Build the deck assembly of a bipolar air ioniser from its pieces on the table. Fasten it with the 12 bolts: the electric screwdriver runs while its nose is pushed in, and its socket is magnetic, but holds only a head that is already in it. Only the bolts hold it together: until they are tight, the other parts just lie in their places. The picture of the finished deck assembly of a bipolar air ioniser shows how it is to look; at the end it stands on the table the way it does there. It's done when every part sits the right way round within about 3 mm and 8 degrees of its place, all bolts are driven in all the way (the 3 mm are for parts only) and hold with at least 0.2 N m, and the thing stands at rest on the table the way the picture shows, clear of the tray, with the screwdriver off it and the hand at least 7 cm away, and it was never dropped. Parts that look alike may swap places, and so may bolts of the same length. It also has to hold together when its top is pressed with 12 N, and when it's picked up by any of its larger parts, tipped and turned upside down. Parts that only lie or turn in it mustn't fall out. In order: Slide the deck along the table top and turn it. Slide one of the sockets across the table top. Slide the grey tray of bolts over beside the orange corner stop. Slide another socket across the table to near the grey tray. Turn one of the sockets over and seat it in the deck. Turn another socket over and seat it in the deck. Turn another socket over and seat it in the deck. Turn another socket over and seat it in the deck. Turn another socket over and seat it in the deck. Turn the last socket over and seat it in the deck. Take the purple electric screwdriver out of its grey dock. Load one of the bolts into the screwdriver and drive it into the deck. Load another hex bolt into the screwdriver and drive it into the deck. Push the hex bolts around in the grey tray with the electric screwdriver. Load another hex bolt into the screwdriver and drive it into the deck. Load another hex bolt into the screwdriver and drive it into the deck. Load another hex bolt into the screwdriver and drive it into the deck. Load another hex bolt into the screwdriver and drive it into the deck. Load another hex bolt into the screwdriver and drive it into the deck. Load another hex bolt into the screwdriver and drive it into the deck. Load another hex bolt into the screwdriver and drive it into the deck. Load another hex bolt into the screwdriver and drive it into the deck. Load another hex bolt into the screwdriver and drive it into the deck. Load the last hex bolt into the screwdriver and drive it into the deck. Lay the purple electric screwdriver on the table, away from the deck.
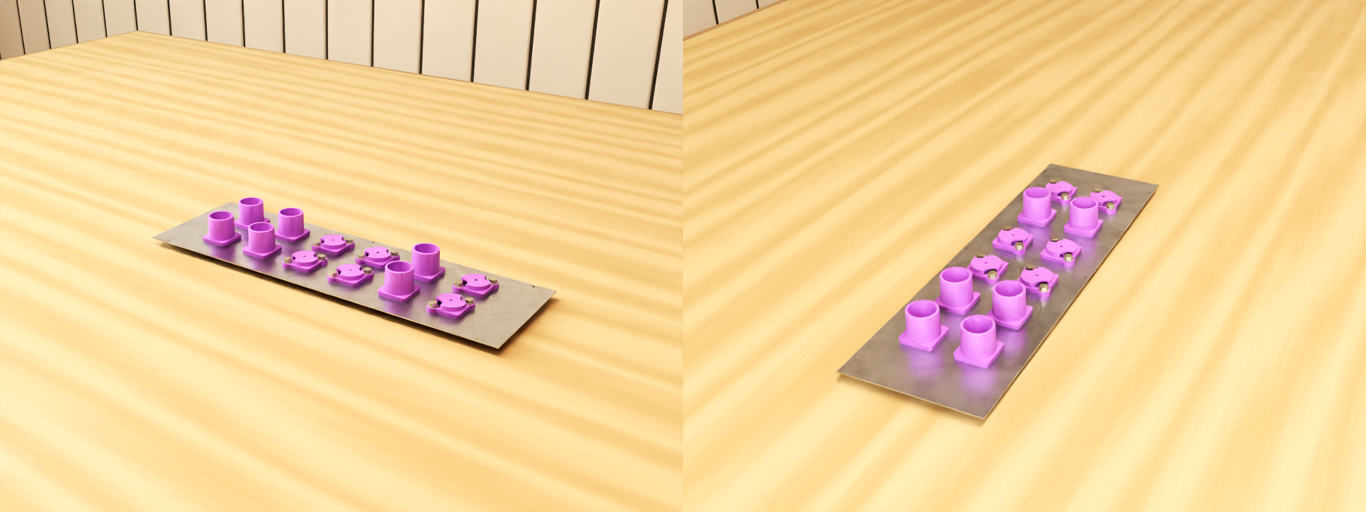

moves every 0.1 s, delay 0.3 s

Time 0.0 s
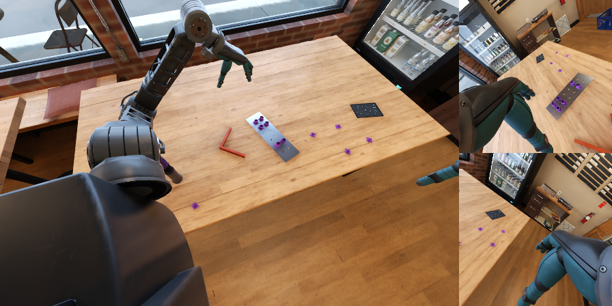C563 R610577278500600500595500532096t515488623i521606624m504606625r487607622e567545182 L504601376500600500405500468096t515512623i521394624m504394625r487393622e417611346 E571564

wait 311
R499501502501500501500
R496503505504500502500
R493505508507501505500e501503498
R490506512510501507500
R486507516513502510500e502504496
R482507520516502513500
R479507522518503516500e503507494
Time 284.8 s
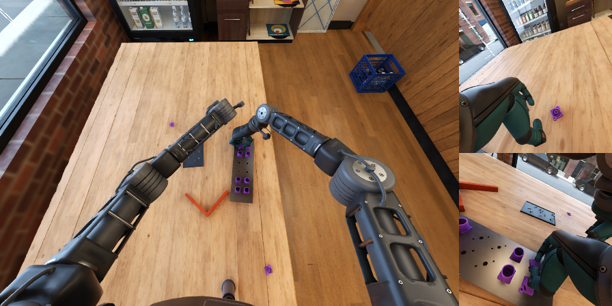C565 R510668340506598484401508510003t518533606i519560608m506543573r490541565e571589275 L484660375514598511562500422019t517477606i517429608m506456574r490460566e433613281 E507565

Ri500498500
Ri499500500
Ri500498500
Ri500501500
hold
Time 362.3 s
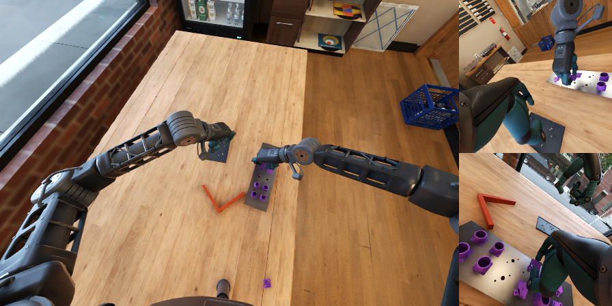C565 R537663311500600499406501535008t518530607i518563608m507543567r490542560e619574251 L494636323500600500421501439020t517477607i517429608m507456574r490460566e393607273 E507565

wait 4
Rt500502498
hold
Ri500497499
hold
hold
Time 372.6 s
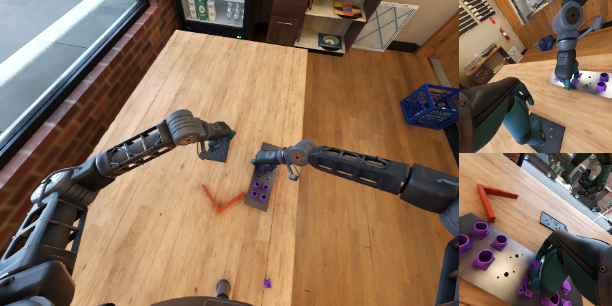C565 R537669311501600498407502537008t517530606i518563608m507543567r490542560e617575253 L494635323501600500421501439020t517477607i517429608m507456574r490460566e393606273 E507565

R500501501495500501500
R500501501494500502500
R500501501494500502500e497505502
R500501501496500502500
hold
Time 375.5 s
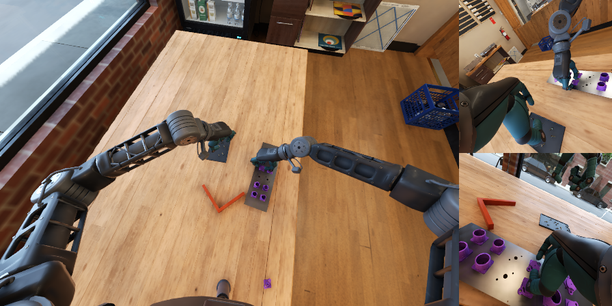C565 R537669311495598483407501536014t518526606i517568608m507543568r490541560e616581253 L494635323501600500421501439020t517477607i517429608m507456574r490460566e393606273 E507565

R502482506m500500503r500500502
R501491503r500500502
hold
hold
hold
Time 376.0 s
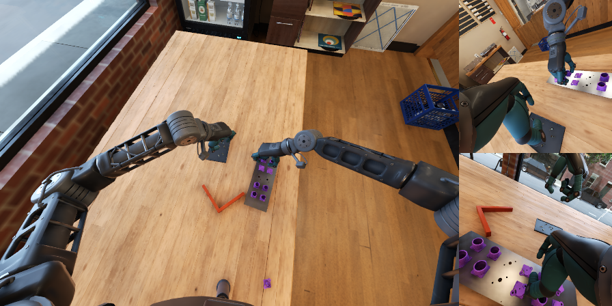C565 R538660313495598483407501536019t517523606i517571608m507543574r490541565e617577253 L494636323501600500421501439020t517477607i517429608m507456574r490460566e393607273 E507565

hold
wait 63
R501495499500501500500 L494500498500502500500
R504484499501503500500 L480500492500505500500
R508478498501507499500 L467501486500508500500
R513482497501512498500 L459502481500509500500
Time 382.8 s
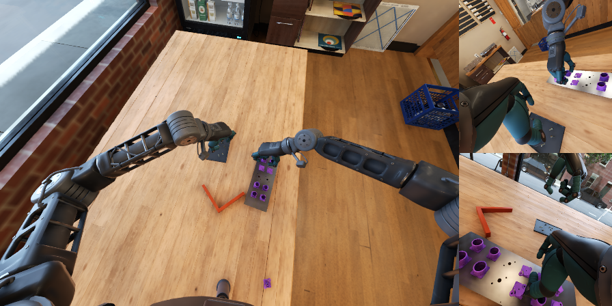C565 R538660313494598483407501536019t517523606i517571608m507543574r490540566e617576253 L493636323501600500420501440020t517477607i517429608m507456574r490460566e392606273 E507565

R517488496502516498500e514479484 L456502480499510500500
R519492496502518497500 L456502480499511501500
R518494496502518497500 L457502481500511500500
R518496496502518498500 L458503481500511500500
R518496496502518498500e512494481 L457504481499511500500
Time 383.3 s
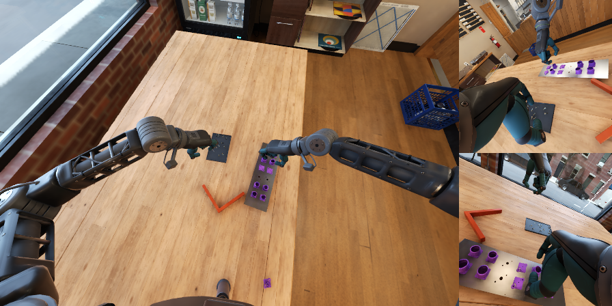C565 R548655313495599488418502557019t517523606i517571608m507543574r490540566e626570246 L474640315500600500411500455020t517477607i517429608m507456574r490460566e375601260 E507565

R519495496502518497500 L457505479499511500500
R519495496502518497500 L457506479499511500500
R518495496502518498500 L457507480499511501500
R518496497502518498500 L457508481500512500500
R518495497502518497500 L458508480500512500500
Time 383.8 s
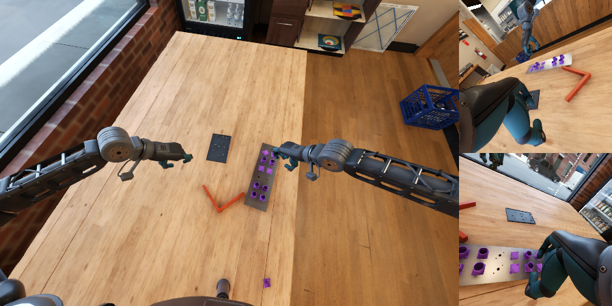C565 R558654311496600494442503581019t517523606i517571608m507543574r490540566e632568236 L451644304500600500403500474020t517477607i517429608m507456574r490460566e360584241 E507565

R518495497502518497500 L461508481500510500500e496471479
R518496498502517497500 L468507485500508500500
R515497498502514498500 L478504490500506500500
R508497499502508499500 L489502496499504501500
hold
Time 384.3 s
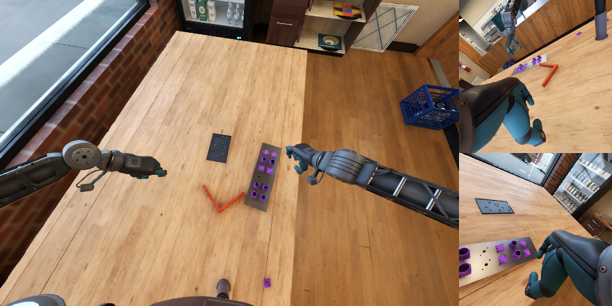C565 R568651310499600499472501596019t517523606i517571608m507543574r490540566e636570227 L429647295501600501400501493020t517477607i517429608m507456574r490460566e356566229 E507565

hold
hold
hold
R500500500
R500496501e500495501 L500497500
R500491500e500490501 L500491500
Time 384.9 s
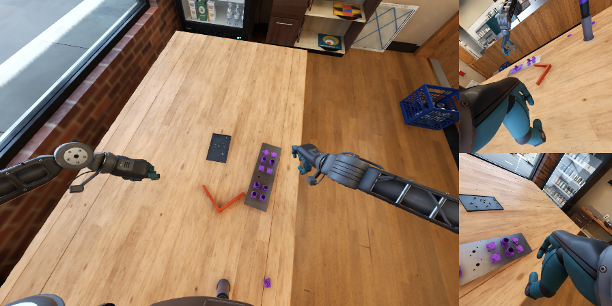C565 R570650309500600500479500598019t517523606i517571608m507543574r490540566e637570225 L426648294500600500400500496020t517477607i517429608m507456574r490460566e356564228 E507565

R500490500 L500489500
R500494500e500493500 L500494500
hold
hold
hold
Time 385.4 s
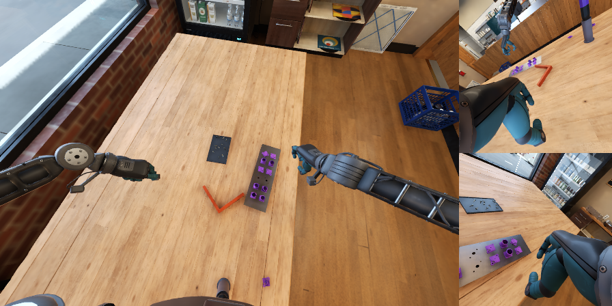C565 R570650304500600500479500598019t517523606i517571608m507543574r490540566e637570221 L427647289500600500400500496020t517477607i517429608m507456574r490460566e356564223 E507565

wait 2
B500499501
B499497506
B499492513
B499487521
L502500500 B497482529
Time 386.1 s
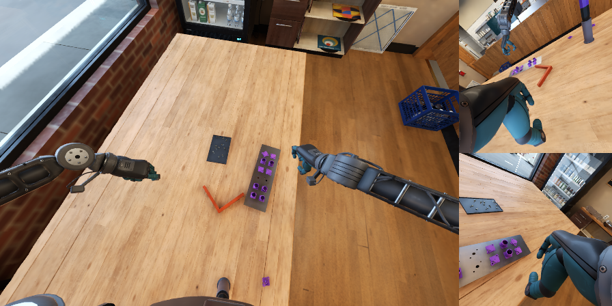C565 R570650305500600500478500598019t517523606i517571608m507543574r490540566e637570221 L427648289500600500400500496020t517477607i517429608m507456574r490460566e357564222 E507565

B496477537
B495471544
B493467550
B490463556
B487458562
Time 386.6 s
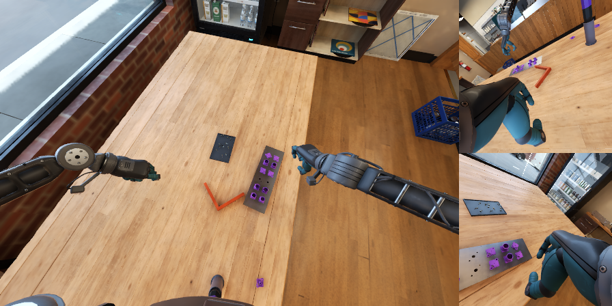C565 R566647310500600500473500596019t517523606i517571608m507543574r490540566e638567233 L423645287500600500400500491020t517477607i517429608m507456574r490460566e358561214 E507565

R500500499 B485454568
B481452572
B476450575
L499500499500500500500 B472448578
B468447581
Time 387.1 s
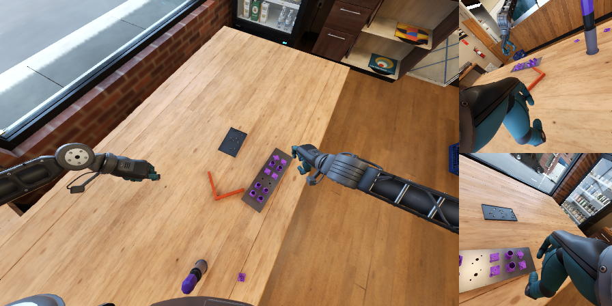C565 R569646306500600500473500596019t517523606i517571608m507543574r490540566e642566229 L427643281500600500400500490020t517477607i517429608m507456574r490460566e363560206 E507565

B464448582
B460450583
B457453583
B455456583
B453459581
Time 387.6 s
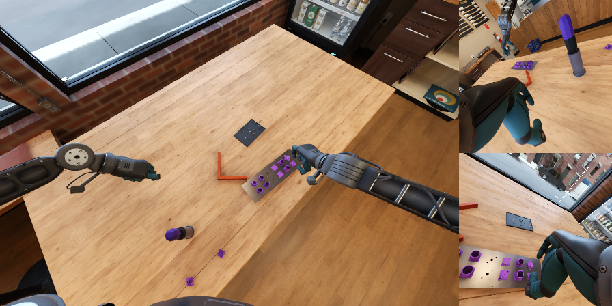C565 R563646304500600500471500596019t517523606i517571608m507543574r490540566e637566228 L422643278500600500401500489020t517477607i517429608m507456574r490460566e358560200 E507565

B452464578
B453469575
B455474572
B457478568
B459482563
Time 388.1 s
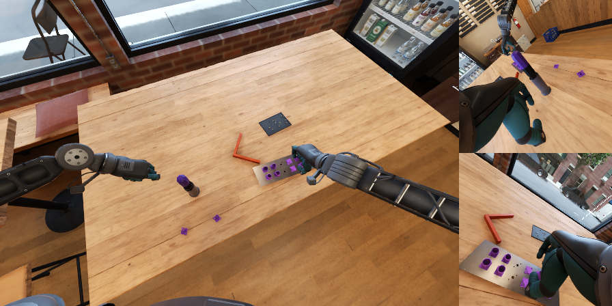C565 R563645302500600500472500596019t517523606i517571608m507543574r490540566e635565225 L421642277500600500401500490020t517477607i517429608m507456574r490460566e355559200 E507565

B463486557
B468489551
B472492544
B476495537
B481497530
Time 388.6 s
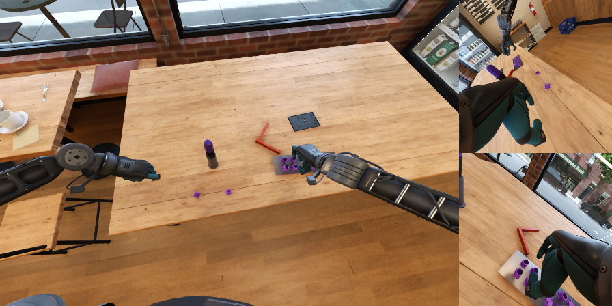C565 R563648310500600500474500596019t517523606i517571608m507543574r490540566e634567231 L421645287500600500400500491020t517477607i517429608m507456574r490460566e354561214 E507565

B487497523
B492498514
B496500506
hold
hold
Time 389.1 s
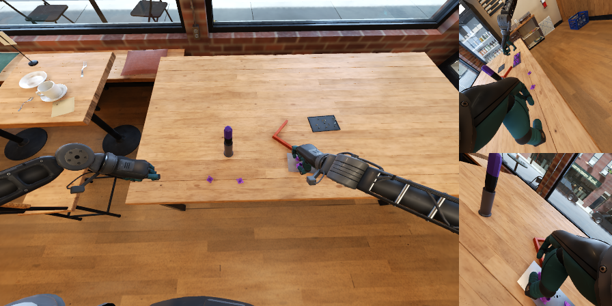C565 R564649308500600500476500597019t517523606i517571608m507543574r490540566e634569226 L422646288500600500400500494020t517477607i517429608m507456574r490460566e353563221 E507565

hold
hold
hold
hold
hold
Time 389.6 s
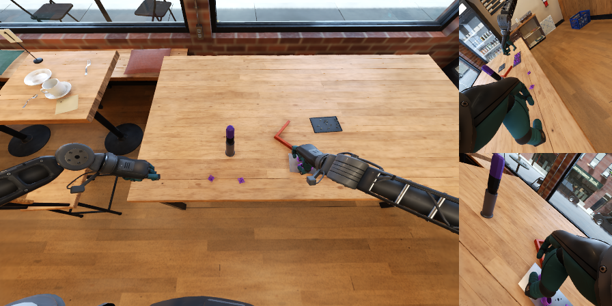C565 R566649308500600500477500597019t517523606i517571608m507543574r490540566e634569225 L423647290500600500400500495020t517477607i517429608m507456574r490460566e353563224 E507565

hold
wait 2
E496500
E477501
E449502
E425503
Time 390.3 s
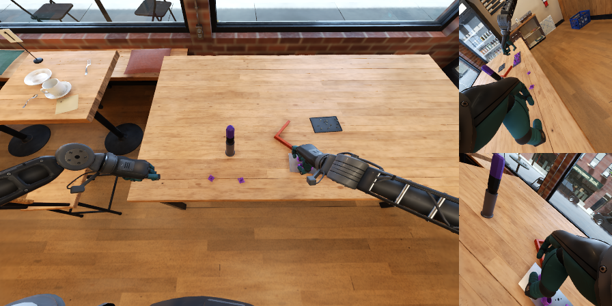C565 R566649308500600500477500597019t517523606i517571608m507543574r490540566e634569225 L423646290500600500400500495020t517477607i517429608m507456574r490460566e353563224 E507565

E421503
E440502
hold
hold
hold
